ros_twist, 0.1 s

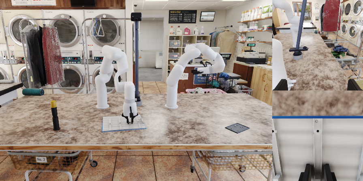R 438 -54 33, 0 0 -100, 15 -99 0, 22. L -136 575 301, -13 -98 -16, -99 13 0, 89. Camera 1715 -6 627, -96 0 -27, 0 100 0

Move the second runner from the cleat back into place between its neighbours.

right_twist: {linear: {x: 0.002, y: 0.002, z: 0.020}, angular: {x: 0.00, y: 0.00, z: 0.00}}
right_gripper: {position: 0.022}
left_twist: {linear: {x: 0.021, y: 0.006, z: -0.003}, angular: {x: 0.00, y: 0.00, z: 0.00}}
left_gripper: {position: 0.089}
